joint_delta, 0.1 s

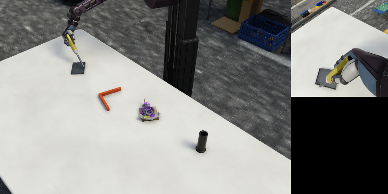R joints 37 38 -49 71 74 -45 60, 560 -146 119, -5 82 -57, 80 -31 -52, 21, tips 11 13 104, 20 45 106, 4 48 105, -8 36 47, -18 35 42. Torso joints 770. Base. Camera 694 1565 1164, -25 -70 -66, -94 34 1

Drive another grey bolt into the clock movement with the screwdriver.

R520488497481516489436485t501512498i499497499m500490495r500500500l500499501 B500500500
